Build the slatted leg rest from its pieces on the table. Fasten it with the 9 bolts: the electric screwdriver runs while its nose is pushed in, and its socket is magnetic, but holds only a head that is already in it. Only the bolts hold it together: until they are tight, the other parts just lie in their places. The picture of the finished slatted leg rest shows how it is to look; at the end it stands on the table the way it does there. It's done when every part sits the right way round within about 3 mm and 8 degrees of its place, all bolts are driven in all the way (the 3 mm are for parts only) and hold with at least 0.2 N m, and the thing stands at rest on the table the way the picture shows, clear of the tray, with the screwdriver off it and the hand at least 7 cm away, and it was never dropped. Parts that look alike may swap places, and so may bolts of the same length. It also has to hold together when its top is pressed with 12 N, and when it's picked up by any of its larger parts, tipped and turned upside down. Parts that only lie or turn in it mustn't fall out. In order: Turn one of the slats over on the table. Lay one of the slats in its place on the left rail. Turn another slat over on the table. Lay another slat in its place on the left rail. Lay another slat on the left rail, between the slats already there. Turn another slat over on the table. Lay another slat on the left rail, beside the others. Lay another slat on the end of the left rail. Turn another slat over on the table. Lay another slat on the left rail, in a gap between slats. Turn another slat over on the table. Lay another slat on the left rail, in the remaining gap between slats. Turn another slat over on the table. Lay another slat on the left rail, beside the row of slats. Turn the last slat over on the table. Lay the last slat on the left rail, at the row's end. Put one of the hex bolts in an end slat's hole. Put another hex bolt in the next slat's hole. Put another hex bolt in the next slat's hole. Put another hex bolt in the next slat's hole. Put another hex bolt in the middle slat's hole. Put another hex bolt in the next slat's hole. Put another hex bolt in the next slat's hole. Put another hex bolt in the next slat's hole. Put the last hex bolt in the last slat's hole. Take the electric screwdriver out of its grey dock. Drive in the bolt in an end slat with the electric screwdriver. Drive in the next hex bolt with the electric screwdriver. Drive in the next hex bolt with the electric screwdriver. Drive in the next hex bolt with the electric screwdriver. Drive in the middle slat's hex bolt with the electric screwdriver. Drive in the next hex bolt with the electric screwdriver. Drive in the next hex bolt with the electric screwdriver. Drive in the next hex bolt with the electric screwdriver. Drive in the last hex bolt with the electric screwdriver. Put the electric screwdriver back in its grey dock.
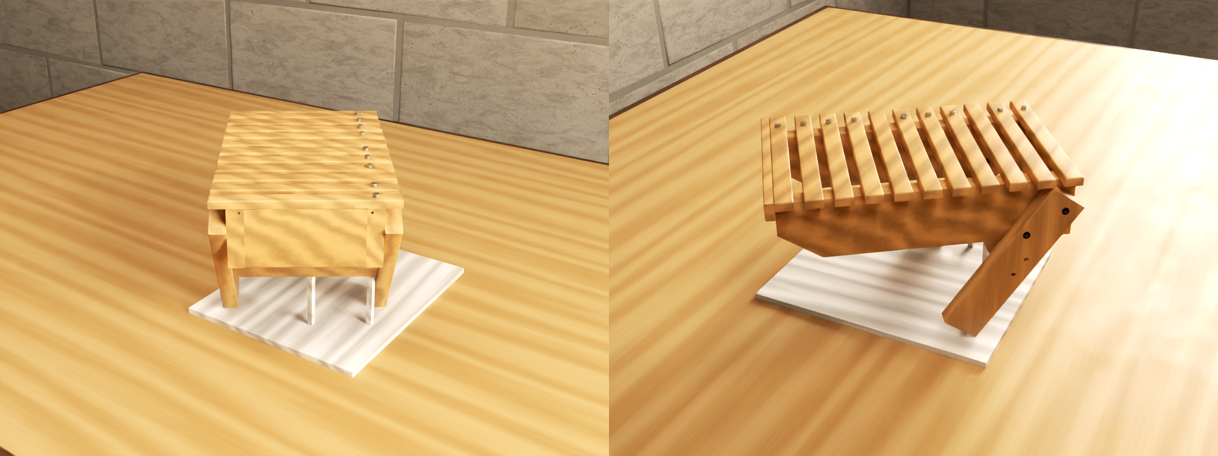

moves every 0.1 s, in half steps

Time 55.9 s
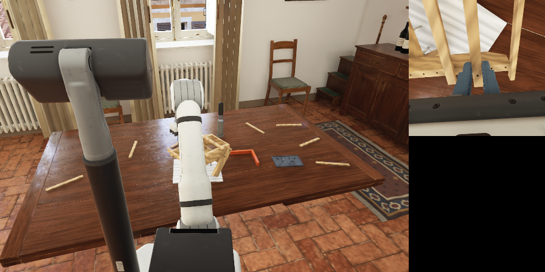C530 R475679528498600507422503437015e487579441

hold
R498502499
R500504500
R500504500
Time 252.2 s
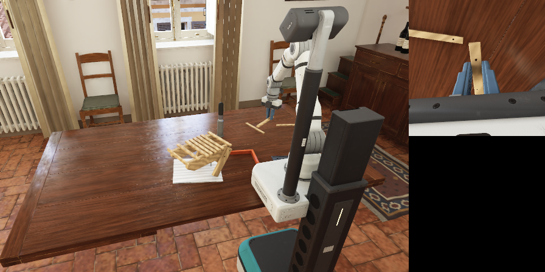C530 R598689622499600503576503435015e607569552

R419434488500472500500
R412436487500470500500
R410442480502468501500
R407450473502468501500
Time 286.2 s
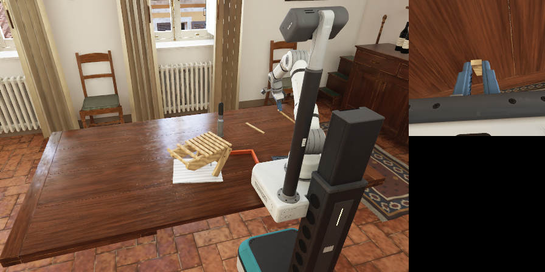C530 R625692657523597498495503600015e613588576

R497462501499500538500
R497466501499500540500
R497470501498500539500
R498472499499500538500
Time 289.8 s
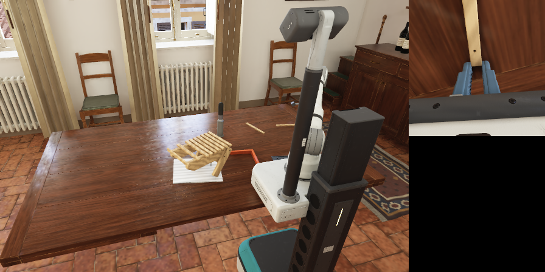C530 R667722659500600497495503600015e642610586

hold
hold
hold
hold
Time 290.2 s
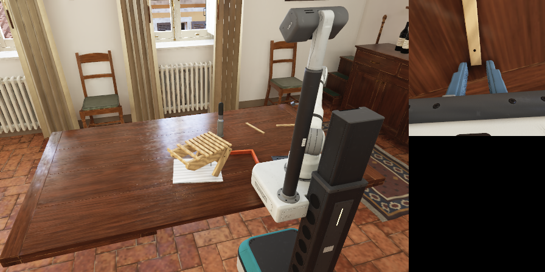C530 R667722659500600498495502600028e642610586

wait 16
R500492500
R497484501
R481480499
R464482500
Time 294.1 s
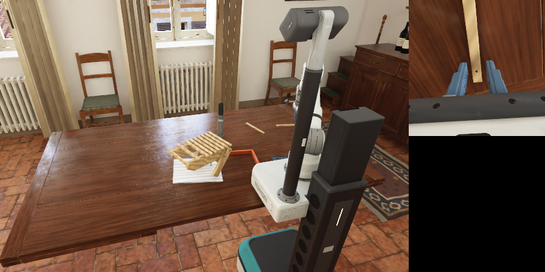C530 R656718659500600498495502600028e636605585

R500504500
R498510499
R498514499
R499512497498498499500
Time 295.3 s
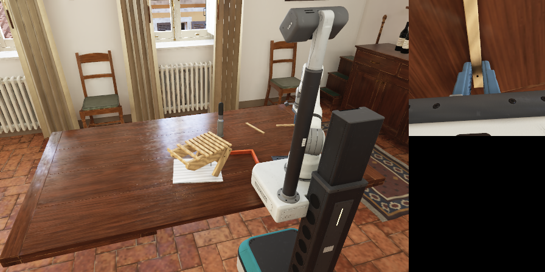C530 R656721658500600497494503600015e637607586

R500500500
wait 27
R501498498
R503486499
R498470499
R480450501500494500500
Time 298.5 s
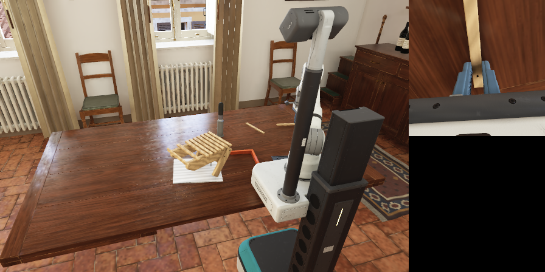C530 R656718658500600497494503600015e636605585

R457436500500490500500
R433428496500484500500
R421426492500482500500
R417426490499480502500
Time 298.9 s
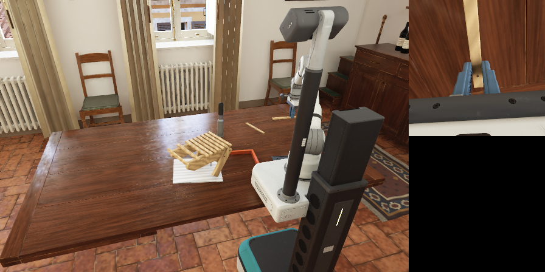C530 R644704657501600498483502599015e629595580

R417430490499480502500
R417432490500480500500
R417434490500480500500
R421432492499480502500
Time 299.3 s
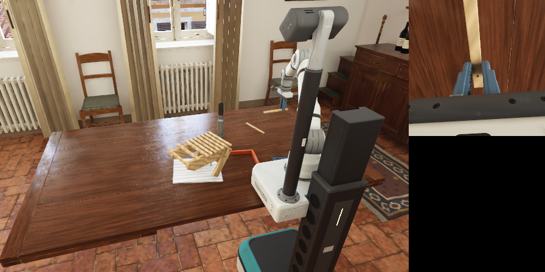C530 R626689655501600498469502595015e619586574

R422428493499480502500
R418426496500478500500
R417426494500478500500
R415428491500478500500
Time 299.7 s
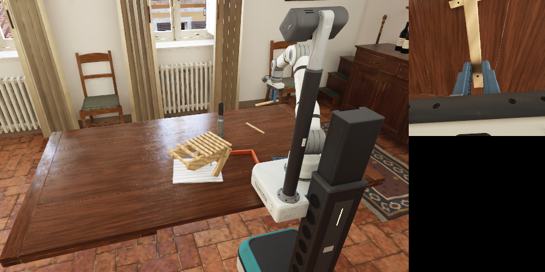C530 R609674654502600498454502589015e611580568

R414432485499478502500
R411438481499476502500
R409446477500476500500
R406454471500476500500
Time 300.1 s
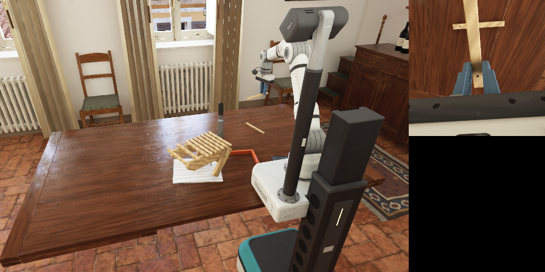C530 R590661650502600498440503580015e604575562

R406460463500474500500
R406464461499472502500
R403466458499472502500
R403470454500472500500
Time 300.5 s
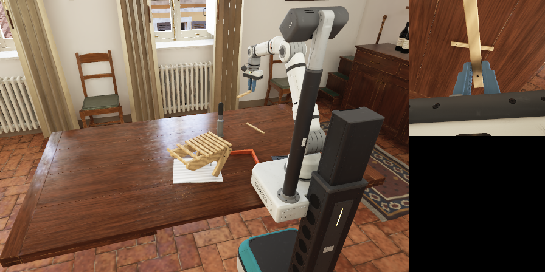C530 R570653642502600499425503566015e596572556

R407476449500472500500
R411482442499472502500
R412488441499472502500
R412492438500472500500
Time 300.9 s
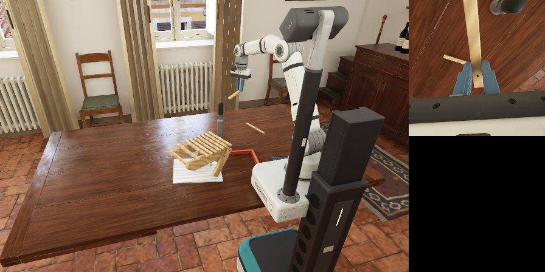C530 R551649630502600499413503549015e590569549

R410494437498472499500
R410496437499472502500
R411496439499472502500
R413496439500472500500
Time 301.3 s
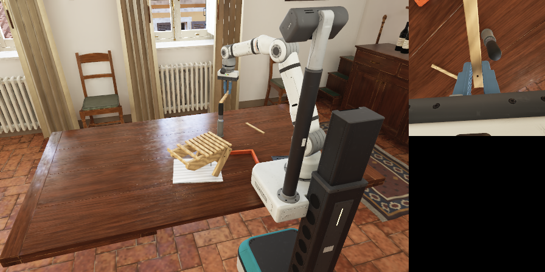C530 R532648617503600499405503530015e584568543

R416498436500470500500
R420504429499470502500
R425510422499470502500
R428516417500470500500
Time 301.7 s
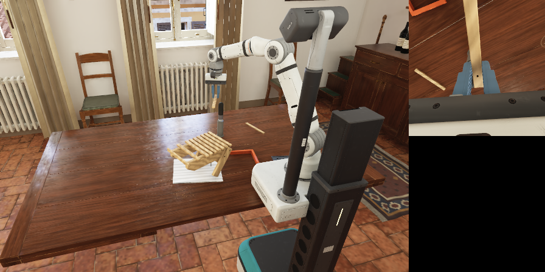C530 R515649602503600500400503508015e578568537

R430520414502470501500
R434520412502470501500
R441518409500470500500
R448520409500472500500
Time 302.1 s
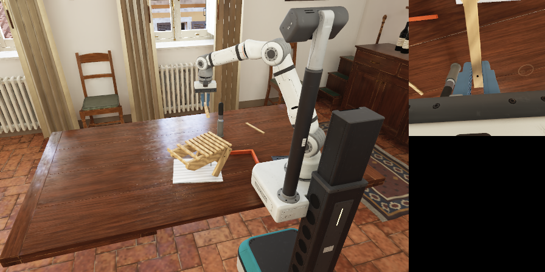C530 R501653583503600502401503486015e573568530

R456526408502472501500
R460528405502470501500
R460528403502470501500
R460530403501472503500
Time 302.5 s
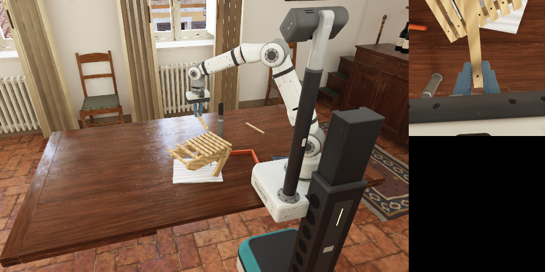C530 R492659563502600504406504465015e570567523

R462530402501472503500
R464532403502470501500
R465534406502472501500
R466532414502474501500
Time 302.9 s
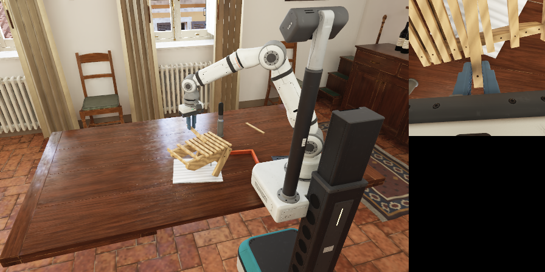C530 R484666543500600506416503446015e566567515

R470530427501476503500
R480536450499484502500
R490542472
R497536491500498500500
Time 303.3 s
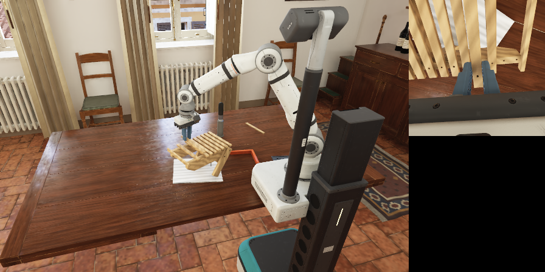C530 R480673531499600506423503437015e561569512

R499522497
R500510500
hold
hold
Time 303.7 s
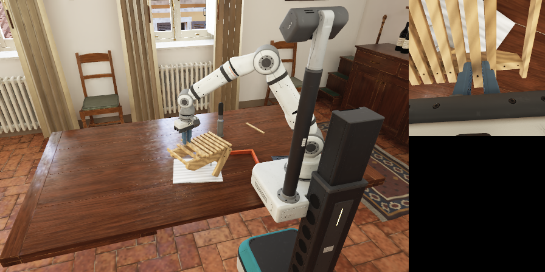C530 R480677531499600507423503436015e560570512

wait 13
R500500500
R500508500
R500516500
R500516500
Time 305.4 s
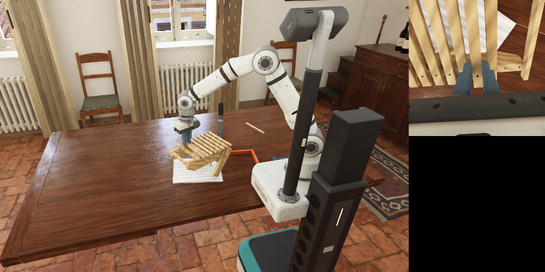C530 R480679531499600507423503436015e559571512

R499510502
R499504502
R499504502
R500504500
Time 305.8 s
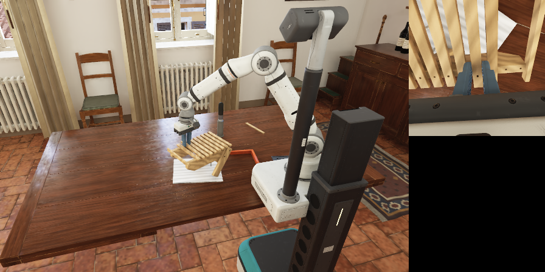C530 R479680531499600506423503436015e558571512

R500504500
hold
hold
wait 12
R501500498500500500514
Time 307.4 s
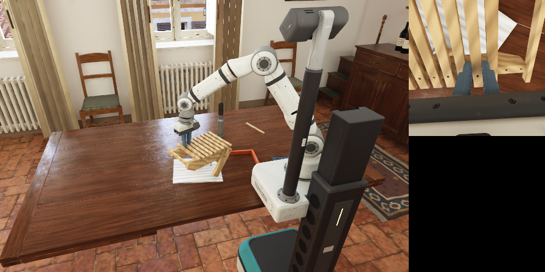C530 R479680531499600506423503436015e558572512

R501500498500500500505
hold
R500500500
hold
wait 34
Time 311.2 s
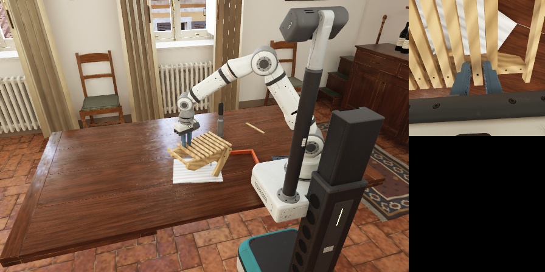C530 R479680531499600506423503436020e558572512

R500488500
R503474499500502500530
R517466511500510500500
R532470524500520500500
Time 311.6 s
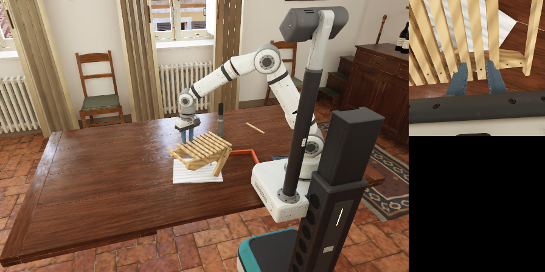C530 R482675533499600507420503440033e561570512

R541482535500530500500
R545494540500536500500
R545498545498538499500
R547500544498538499500
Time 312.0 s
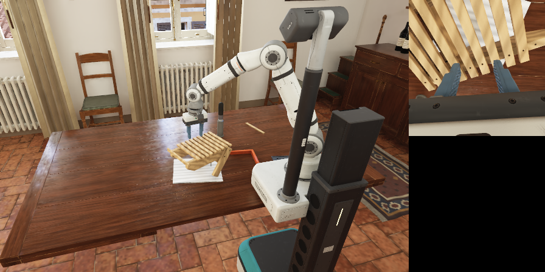C530 R491674541501600506407503463050e567567515

R547500544500538500500
R546500546500536500500
R546500546500536500500
R547502541500538500500
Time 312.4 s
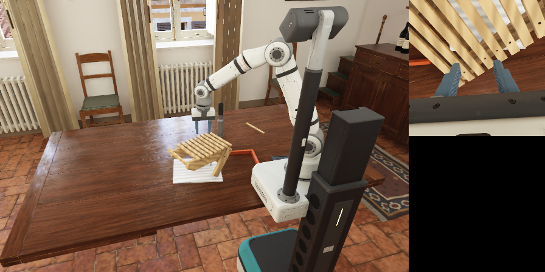C530 R501674551502600505401502490050e572564518

R548502540499538497500
R548500540499536497500
R544498542500536500500
R544496542500538500500
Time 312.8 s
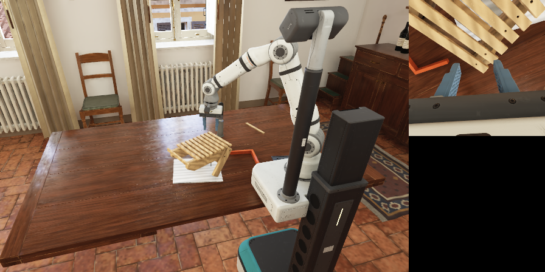C530 R511674559503600503402503517050e577563520

R544496542500538500500
R546498543500536500500
R550498541500536500500
R550500541500538500500
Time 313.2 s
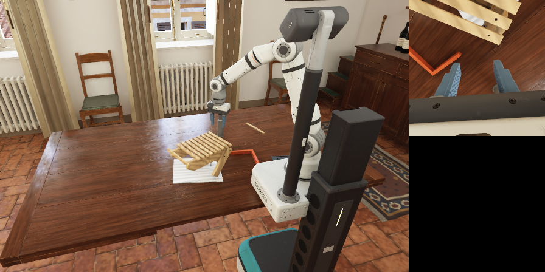C530 R520674568504600502410503544050e582562522

R549500542500538500500
R546498543500536500500
R546498543500536500500
R544498542498538499500
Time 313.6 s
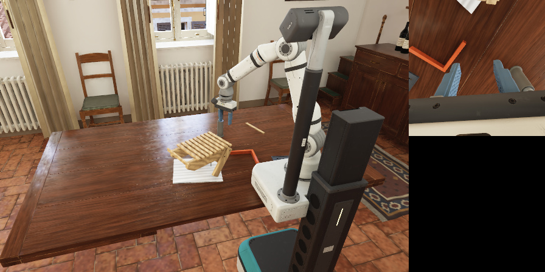C530 R530673577504600500425503566050e586561525

R545498540498538499500
R546496539500538500500
R546496539500536500500
R544498539500536500500
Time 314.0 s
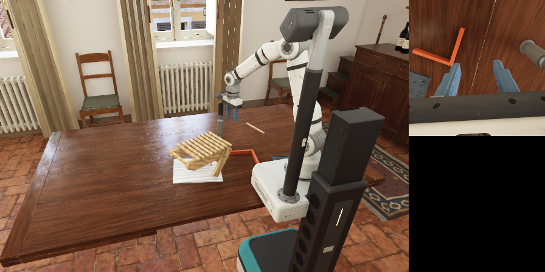C530 R539673586503600498446503584050e589561528

R544500539501538498500
R546498539501538498500
R547498541500536500500
R546500546500536500500
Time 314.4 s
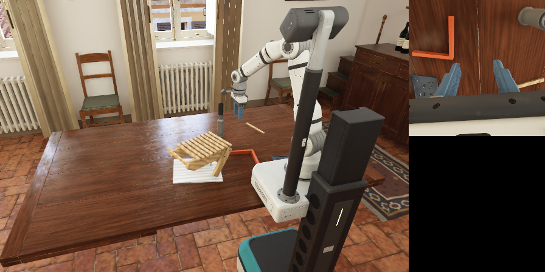C530 R549673594503600497471503596050e592561531

R546498546500538500500
R547496541502538501500
R548498540502536501500
R547500541500536500500
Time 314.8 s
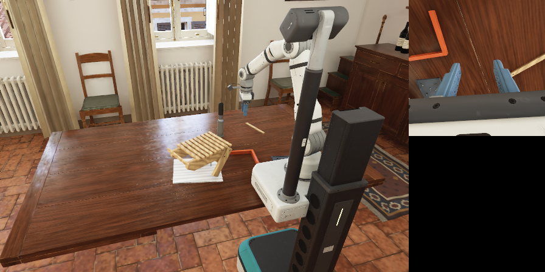C530 R559672604501600497499503600050e595562535

R547500541500538500500
R548498540500538500500
R548498540500536500500
R547498544500536500500
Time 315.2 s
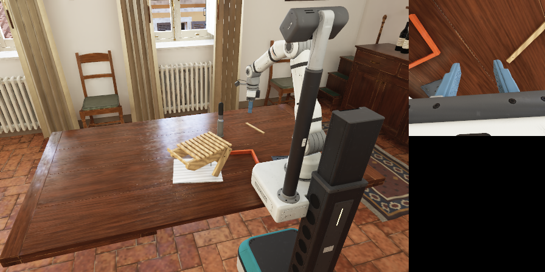C530 R569672613500600496526504596050e597563539

R547500544501538498500
R547500544501538498500
R547502541502536501500
R547504541502536501500
